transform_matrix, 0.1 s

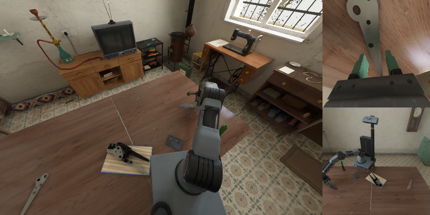R 598 -256 44, -2 -1 -100, 99 -15 -2, 46. Base. Camera 15 156 779, 61 -8 -78, -13 -99 0
matrix: 0.155 0.988 -0.017 0.598 0.988 -0.155 -0.006 -0.256 -0.009 -0.016 -1.000 0.044; gripper: 0.046
base: 0.000 0.000 0.000

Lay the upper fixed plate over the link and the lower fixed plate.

matrix: 0.159 0.987 -0.018 0.597 0.987 -0.159 -0.006 -0.252 -0.009 -0.016 -1.000 0.035
